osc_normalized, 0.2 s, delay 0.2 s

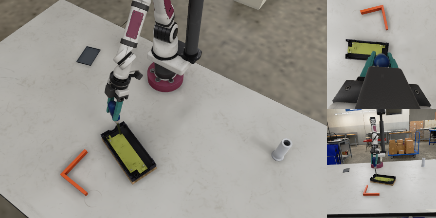R 378 21 186, 34 -9 -94, -34 -94 -3, 35. Camera 766 509 1086, -47 -32 -83, -56 83 0

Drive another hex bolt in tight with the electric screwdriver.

[0.003, 0.003, -0.008, 0.000, 0.000, 0.000, 0.99]
